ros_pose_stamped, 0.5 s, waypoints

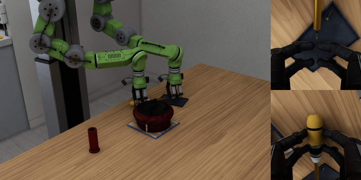R 379 39 35, 1 -1 -100, -74 67 -1, 22, tips 19 -20 145, 18 18 144, -18 18 144, -18 -20 145. L 508 181 25, 0 0 -100, -74 67 0, 4, tips 18 10 131, 18 -10 131, -18 -10 130, -18 10 130. Base. Camera 1258 -1321 883, -50 75 -43, 84 54 -4
right_pose: {position: {x: 0.3791, y: 0.0391, z: 0.0348}, orientation: {x: -0.407, y: 0.913, z: -0.004, w: 0.001}}
right_gripper: {position: 0.0225}
right_thumb: {thumb_x: 0.0191, thumb_y: -0.0203, thumb_z: 0.1449}
right_index: {index_x: 0.0184, index_y: 0.0181, index_z: 0.1443}
right_middle: {middle_x: -0.0184, middle_y: 0.0183, middle_z: 0.1445}
right_ring: {ring_x: -0.0184, ring_y: -0.0201, ring_z: 0.1451}
left_pose: {position: {x: 0.5082, y: 0.1812, z: 0.0248}, orientation: {x: 0.407, y: -0.913, z: 0.002, w: 0.001}}
left_gripper: {position: 0.0042}
left_thumb: {thumb_x: 0.0183, thumb_y: 0.0097, thumb_z: 0.1307}
left_index: {index_x: 0.0184, index_y: -0.0105, index_z: 0.1309}
left_middle: {middle_x: -0.0184, middle_y: -0.0098, middle_z: 0.1302}
left_ring: {ring_x: -0.0184, ring_y: 0.0100, ring_z: 0.1305}
base: {forward: 0.0000, left: 0.0000, turn_left: 0.000}

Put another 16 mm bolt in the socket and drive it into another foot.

right_pose: {position: {x: 0.3747, y: 0.0235, z: 0.0649}, orientation: {x: -0.456, y: 0.888, z: -0.046, w: 0.028}}
right_gripper: {position: 0.0079}
right_thumb: {thumb_x: 0.0192, thumb_y: 0.0065, thumb_z: 0.1320}
right_index: {index_x: 0.0174, index_y: -0.0180, index_z: 0.1243}
right_middle: {middle_x: -0.0194, middle_y: -0.0196, middle_z: 0.1216}
right_ring: {ring_x: -0.0194, ring_y: 0.0201, ring_z: 0.1211}
left_pose: {position: {x: 0.5079, y: 0.1812, z: 0.0248}, orientation: {x: 0.407, y: -0.913, z: 0.002, w: 0.001}}
left_gripper: {position: 0.0037}
left_thumb: {thumb_x: 0.0183, thumb_y: 0.0097, thumb_z: 0.1308}
left_index: {index_x: 0.0184, index_y: -0.0105, index_z: 0.1310}
left_middle: {middle_x: -0.0184, middle_y: -0.0100, middle_z: 0.1302}
left_ring: {ring_x: -0.0184, ring_y: 0.0096, ring_z: 0.1300}
